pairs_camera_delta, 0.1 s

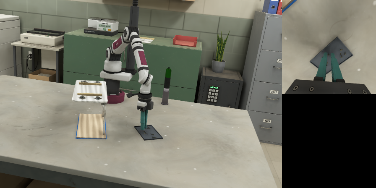R 13 161 1527, -4 96 29, 47 -24 85, 12. Camera 669, 9 -94 -32

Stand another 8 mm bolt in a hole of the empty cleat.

position x=-1 y=+10 z=+2 rotation rx=+0.0 ry=+0.5 rz=+0.2
